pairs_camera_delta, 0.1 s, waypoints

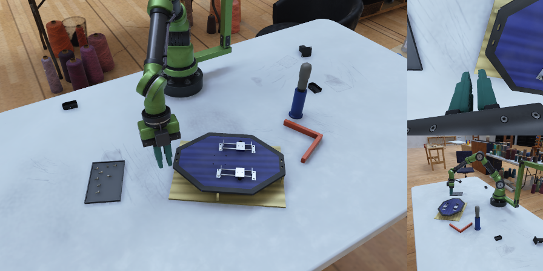R -103 66 913, 7 82 57, 95 -23 22, 13. Camera 768, -1 -73 -68

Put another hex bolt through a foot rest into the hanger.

position x=-42 y=+4 z=+8 rotation rx=-1.6 ry=+15.5 rz=+14.5
